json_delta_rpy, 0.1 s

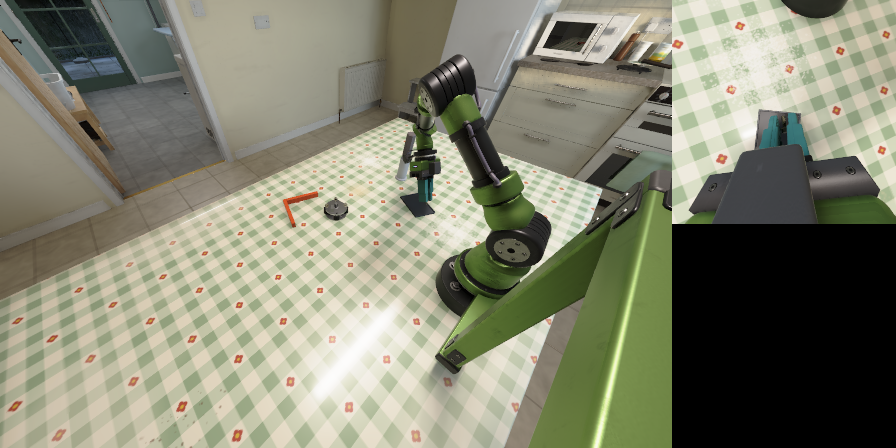R 254 -173 63, -45 26 -85, 21 96 18, 13. Camera 38 445 547, 50 -47 -73, -69 -73 0

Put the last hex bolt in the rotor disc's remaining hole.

{"arm": {"position": {"x": 2.2, "y": 3.1, "z": 1.1}, "rotation": {"roll": 1.4, "pitch": -1.7, "yaw": 3.3}, "grip": 0.00}}
